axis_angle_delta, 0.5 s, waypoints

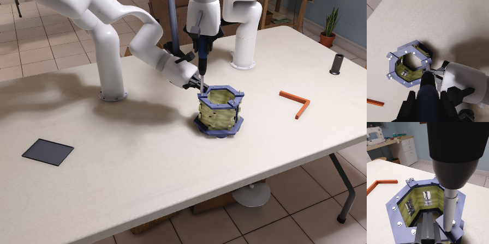R 377 -67 916, 73 58 -36, 59 -80 -11, 0. L 405 -83 1093, 0 1 -100, -68 -73 0, 34. Camera 1307 -566 1572, -72 33 -62, 42 91 0

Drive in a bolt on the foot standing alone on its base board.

right position: -0.2 -0.2 -0.8; rotation: -0.45 0.89 -0.04 1.2; gripper: 0.0
left rotation: -0.36 0.93 -0.04 0.2; gripper: 0.0
